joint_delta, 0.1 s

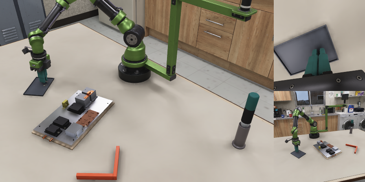R joints 58 43 37 99 -51 54 -138, 388 -242 23, 3 -6 -100, -87 -49 0, 6. Camera 781 890 757, -54 -60 -59, -74 67 0

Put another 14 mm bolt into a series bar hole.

R452430455530541490516494
